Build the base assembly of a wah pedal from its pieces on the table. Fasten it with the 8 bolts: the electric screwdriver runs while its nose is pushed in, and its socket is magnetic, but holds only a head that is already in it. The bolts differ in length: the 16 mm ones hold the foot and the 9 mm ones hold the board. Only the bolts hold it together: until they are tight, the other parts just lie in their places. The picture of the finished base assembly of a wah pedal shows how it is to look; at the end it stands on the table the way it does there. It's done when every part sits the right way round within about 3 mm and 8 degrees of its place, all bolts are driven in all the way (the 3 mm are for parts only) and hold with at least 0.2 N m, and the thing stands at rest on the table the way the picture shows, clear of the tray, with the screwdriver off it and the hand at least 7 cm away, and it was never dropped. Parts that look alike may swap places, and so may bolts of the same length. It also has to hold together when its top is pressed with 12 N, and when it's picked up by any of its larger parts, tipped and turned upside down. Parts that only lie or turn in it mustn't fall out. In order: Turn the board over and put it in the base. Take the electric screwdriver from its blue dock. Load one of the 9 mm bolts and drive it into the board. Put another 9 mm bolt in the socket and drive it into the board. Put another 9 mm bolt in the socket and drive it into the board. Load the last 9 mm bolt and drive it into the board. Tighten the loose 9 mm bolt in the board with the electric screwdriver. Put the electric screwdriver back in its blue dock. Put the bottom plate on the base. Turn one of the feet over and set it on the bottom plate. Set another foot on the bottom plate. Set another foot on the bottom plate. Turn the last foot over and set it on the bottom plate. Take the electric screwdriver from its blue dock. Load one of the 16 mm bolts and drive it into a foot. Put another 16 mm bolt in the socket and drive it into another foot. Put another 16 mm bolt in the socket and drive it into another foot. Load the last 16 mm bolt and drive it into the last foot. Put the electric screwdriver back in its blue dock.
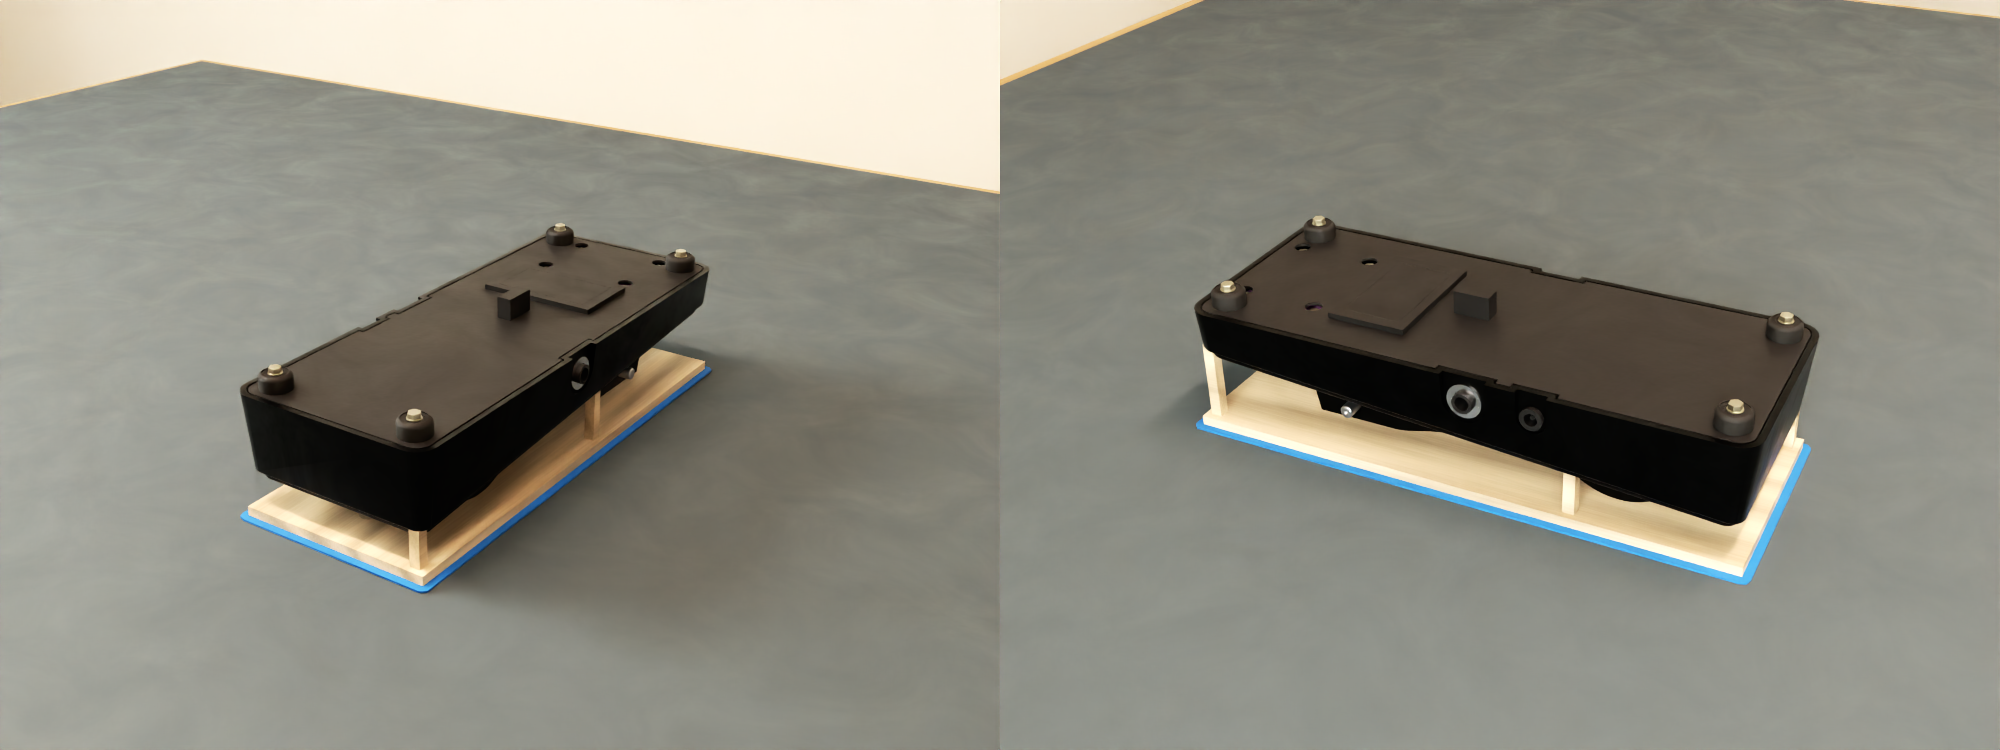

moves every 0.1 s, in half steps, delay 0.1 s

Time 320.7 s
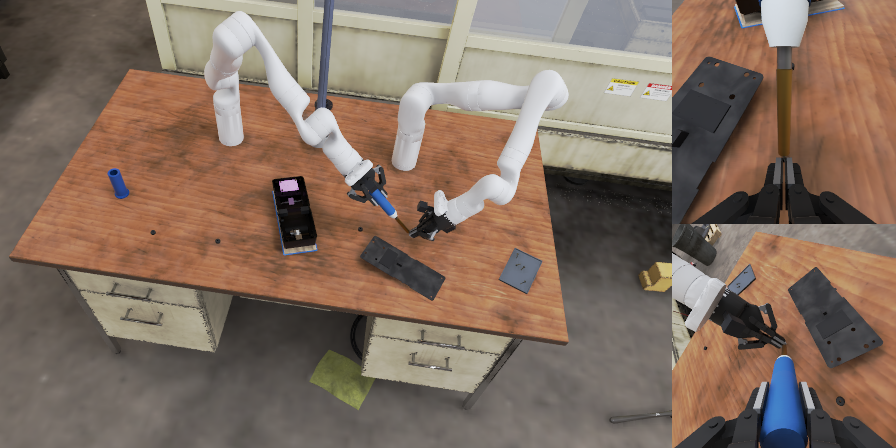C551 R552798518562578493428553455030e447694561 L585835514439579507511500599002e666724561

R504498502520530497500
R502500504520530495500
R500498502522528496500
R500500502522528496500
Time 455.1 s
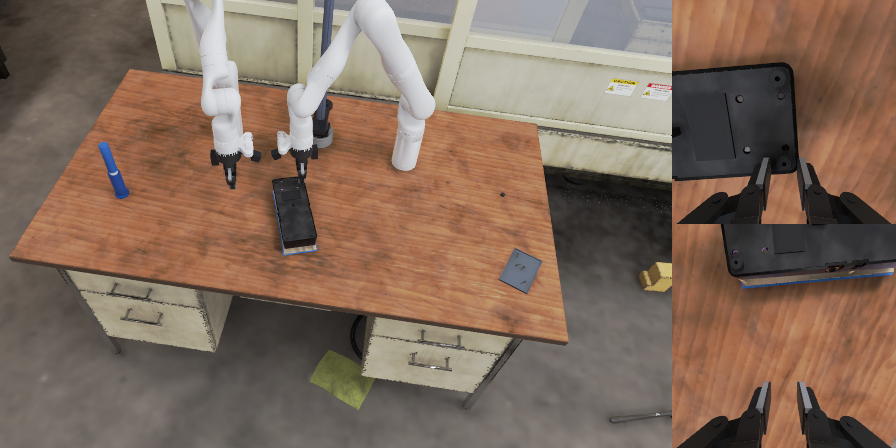C551 R437809536500600501514501401026e420673590 L490824561500600499485501599026e537683576

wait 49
L502496500
L506480498500498500500
L518466495500496500500
L545466487500490500500
L574476479500484500500
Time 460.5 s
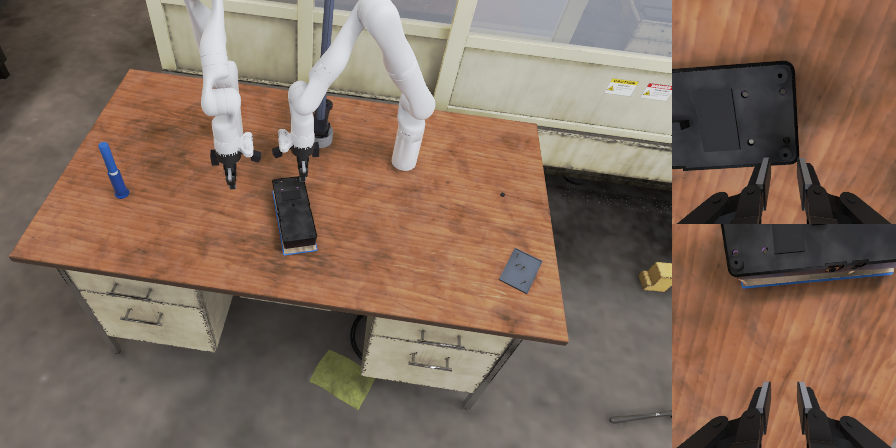C551 R437809536500600501514501401026e420673590 L492820560500600499483501599026e543680577

L592486471500480500500
L600494469500478500500
L606500470500476500500
L606502472500476500500
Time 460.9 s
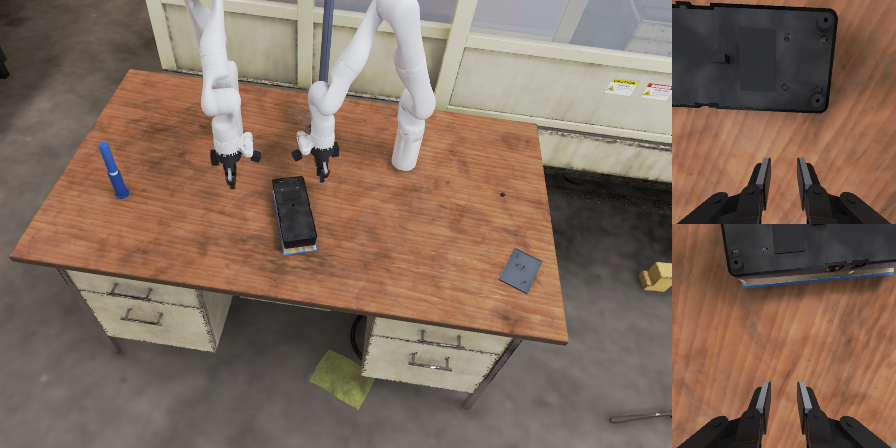C551 R437809536500600501514501401026e420673590 L509817555500600499471501596026e552676578

L606502472500478500500
L604500471500478500500
L606498470500478500500
L608498472500478498500
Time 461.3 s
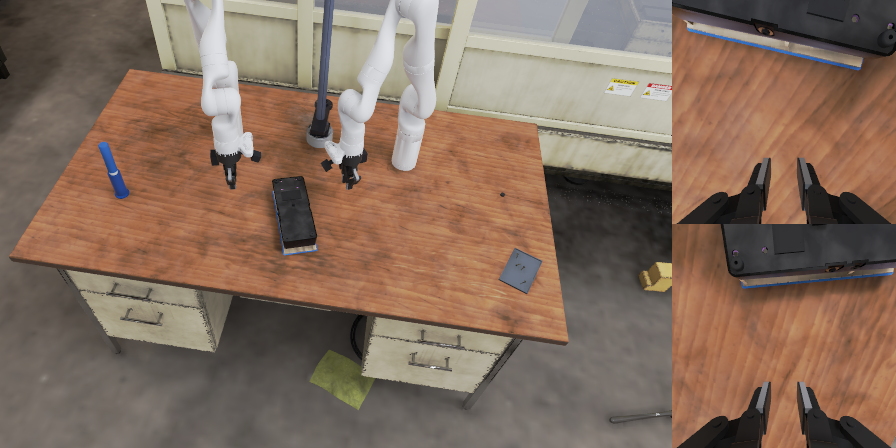C551 R437809536500600501514501401026e420673590 L534817549499600499454501589026e567672580

L608498472500476498500
L608498476500476500500
L610500482500476500500
L609502486500476498500e526496506
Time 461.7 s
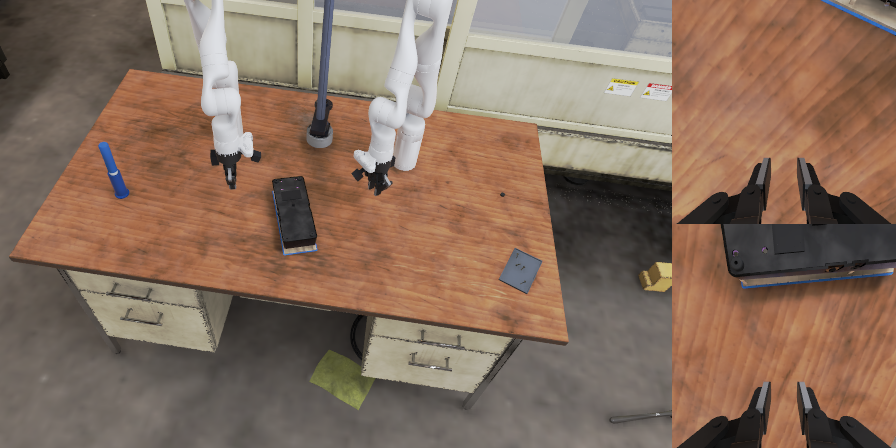C551 R437809536500600501514501401026e420673590 L557817543499600499439500579026e576670582

L609504492500476498500
L607506496500476498500
L606510502500476498500
L606512508500476498500
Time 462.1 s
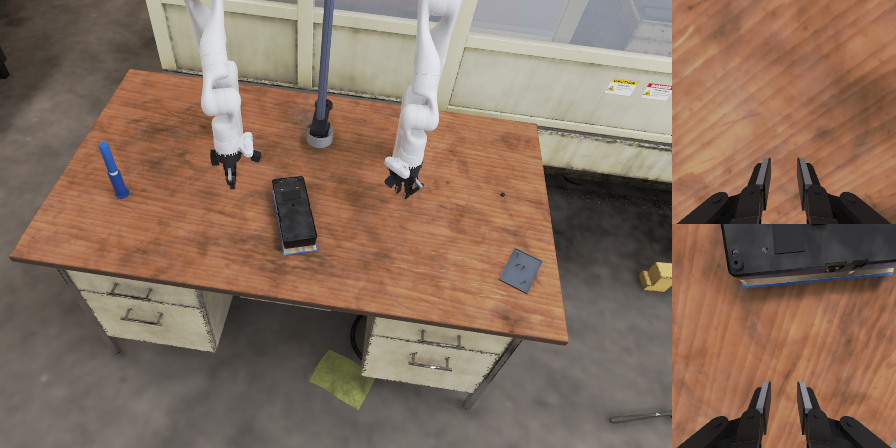C551 R437809536500600501514501401026e420673590 L579818542500600499426500568026e581670581

L605514516500476500500
L605512516500476500500
L607512520500476498500
L607512524500476498500
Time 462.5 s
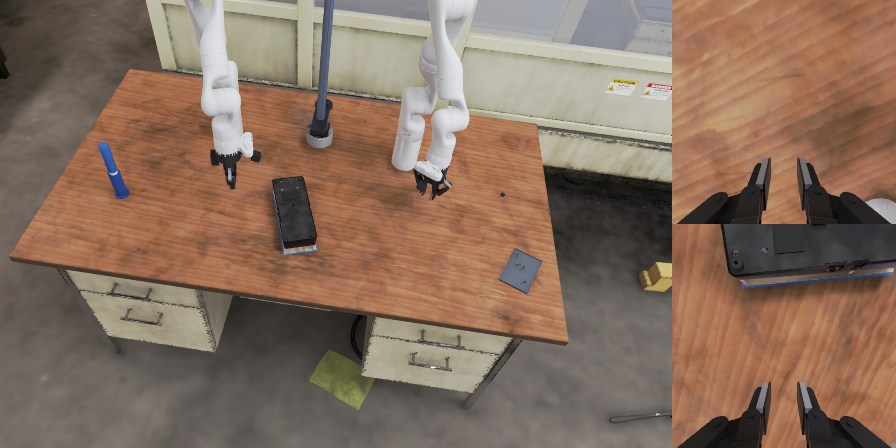C551 R437809536500600501514501401026e420673590 L598821545499600500417499556026e587671579

L604514530500476498500
L602516535500478498500
L599518541500478498500
L599518541500478500500
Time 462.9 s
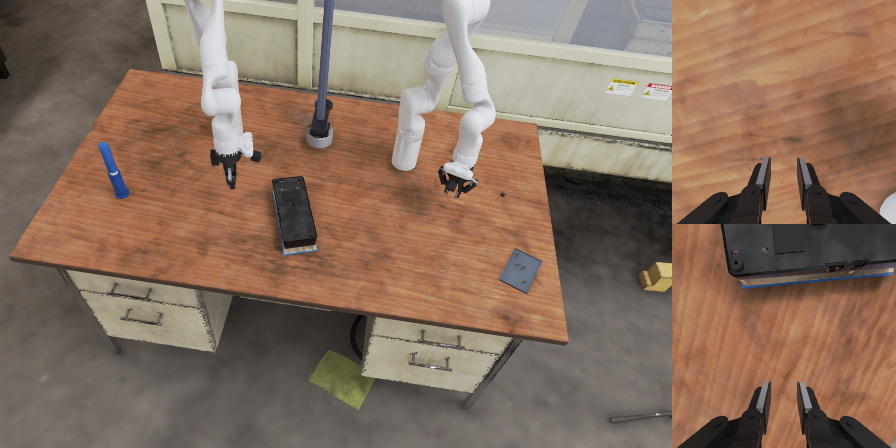C551 R437809536500600501514501401026e420673590 L623824552500600500408500539026e600673575

L601516539500476500500
L603514540500476498500
L603516540500476498500e563522490
L601518539500478500500
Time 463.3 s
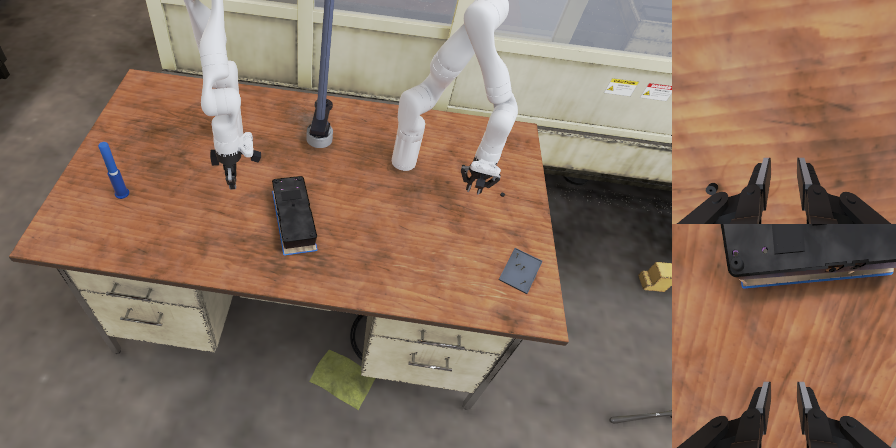C551 R437809536500600501514501401026e420673590 L641827560500600499403500525026e611676574

L597518539500478500500
L590518537500480498500
L576520530500484498500
L559522522500486500500
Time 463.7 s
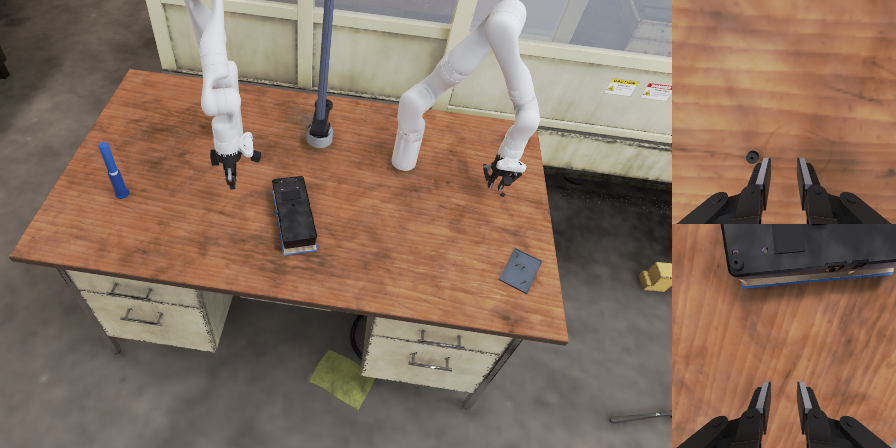C551 R437809536500600501514501401026e420673590 L663831569500600500400500508026e628683574

L535522515
L516520507
L506512502500500498500
hold
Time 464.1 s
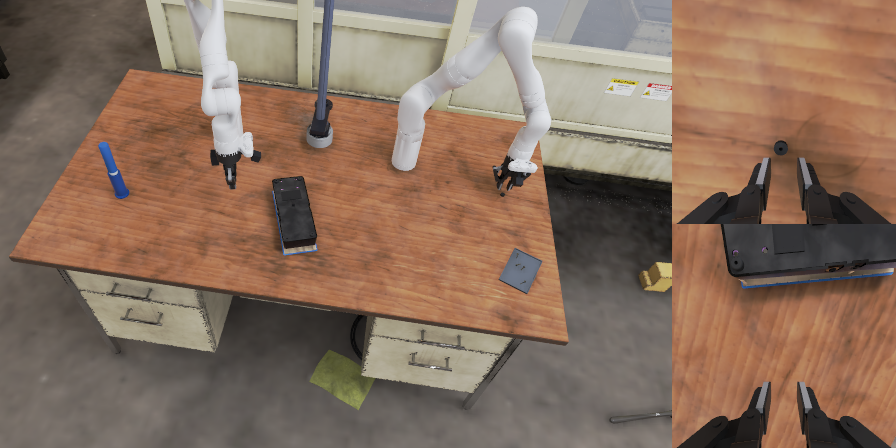C551 R437809536500600501514501401026e420673590 L670835571499600500400499503026e634686574

hold
hold
hold
hold
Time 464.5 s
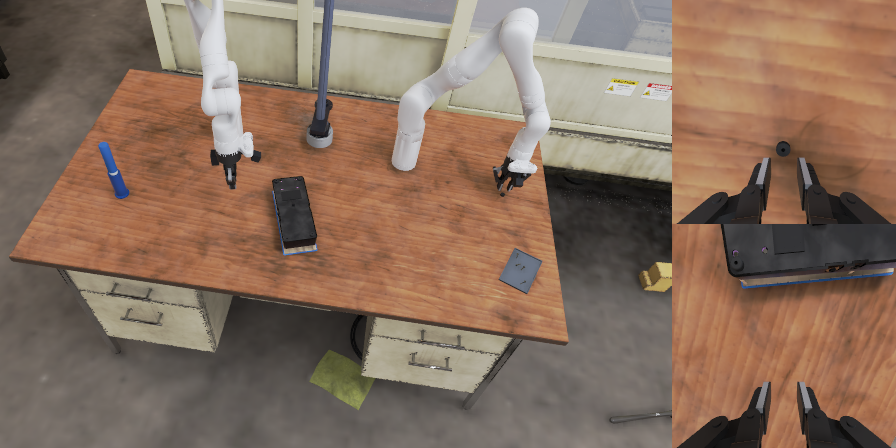C551 R437809536500600501514501401026e420673590 L670836571500600500400500503026e634686573

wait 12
L500504498
L500514494
L501524492
L500524494
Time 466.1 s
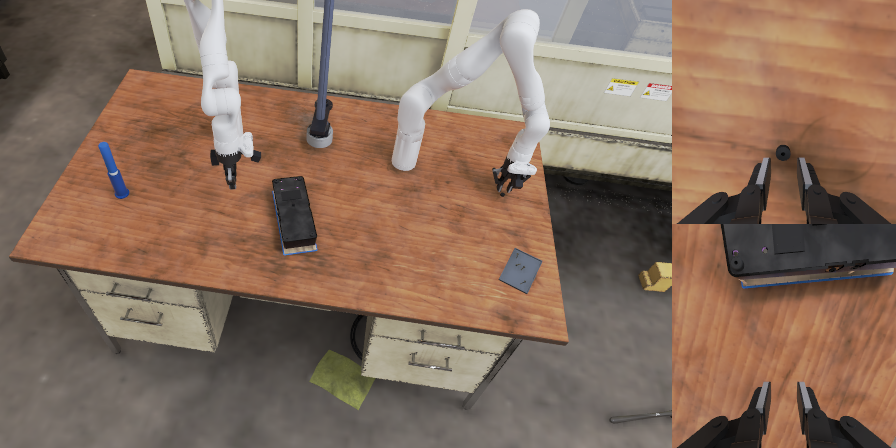C551 R437809536500600501514501401026e420673590 L670838570500600500400500503026e636688572

L500516498
L500506500
L500502500
hold
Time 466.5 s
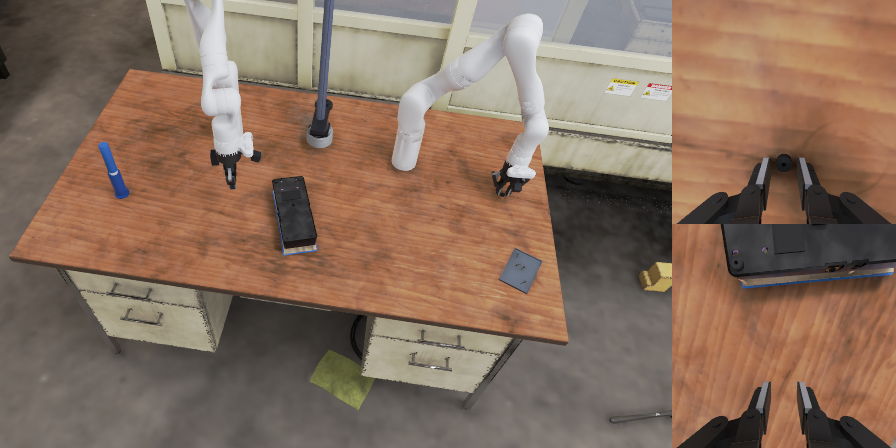C551 R437809536500600501514501401026e420673590 L670840570500600500400500503026e637689572

hold
L500500500500500500484
hold
hold
hold
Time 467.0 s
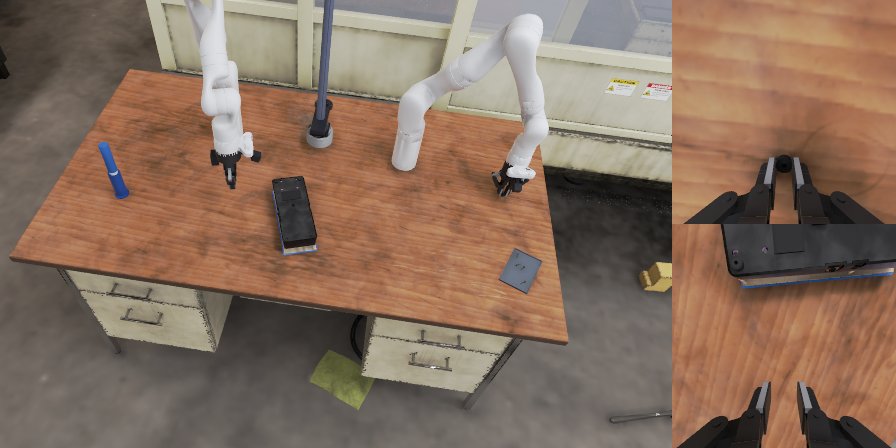C551 R437809536500600501514501401026e420673590 L670840570500600500400500503015e638689572

hold
L500500500500500500494
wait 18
L500486500
L498468500
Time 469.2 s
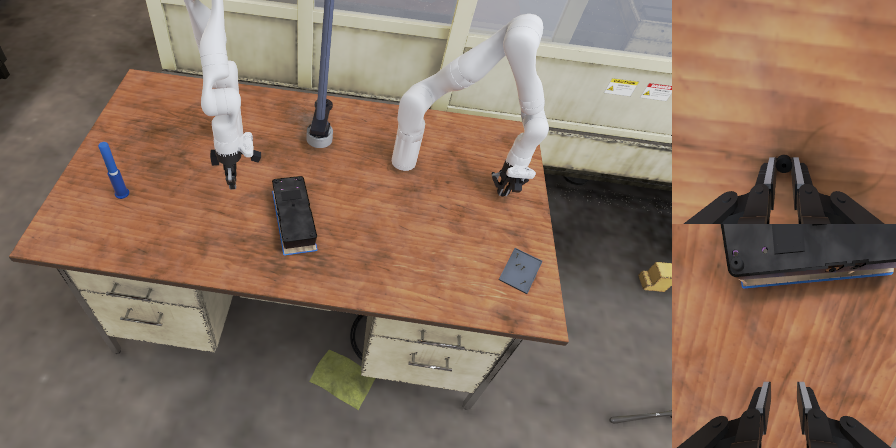C551 R437809536500600501514501401026e420673590 L670840570500600500400500503015e637688572

L481450491500498504500
L453446481499498510500
R504502496500508498500 L428452467499498514500
R511502491502518494500 L411468459499498520500
